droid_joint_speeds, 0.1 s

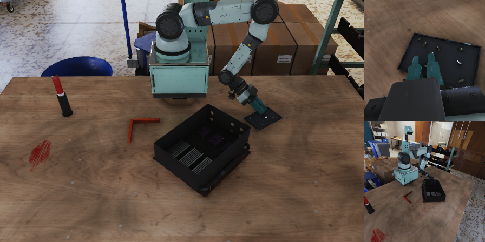R joints -78 71 -1 134 14 -79 9, 151 376 28, 41 71 -57, 86 -50 0, 14. Camera 1176 1 897, -74 1 -67, 1 100 0

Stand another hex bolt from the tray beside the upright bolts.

[0.00, 0.03, 0.00, -0.02, 0.00, -0.01, 0.00, 0.85]
